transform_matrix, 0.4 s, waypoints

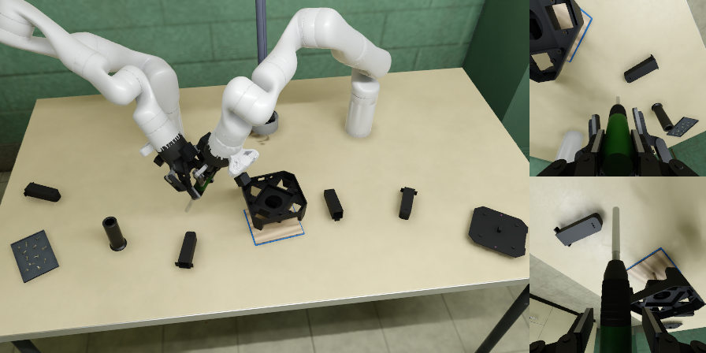R 453 -220 212, 33 47 -82, -82 57 0, 56. L 471 -198 262, -25 -35 -91, 72 -69 7, 31. Camera 1292 -143 1121, -68 7 -73, 12 99 -1
right matrix: -0.469 -0.819 0.330 0.453 -0.668 0.574 0.473 -0.220 -0.577 0.002 -0.817 0.212; gripper: 0.056
left matrix: 0.652 0.717 -0.245 0.471 0.632 -0.693 -0.346 -0.198 -0.418 0.071 -0.906 0.262; gripper: 0.031

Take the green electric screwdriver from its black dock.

right matrix: -0.470 -0.819 0.330 0.453 -0.670 0.574 0.470 -0.221 -0.574 0.000 -0.819 0.211; gripper: 0.055
left matrix: 0.653 0.717 -0.243 0.471 0.629 -0.693 -0.352 -0.199 -0.421 0.077 -0.904 0.266; gripper: 0.000
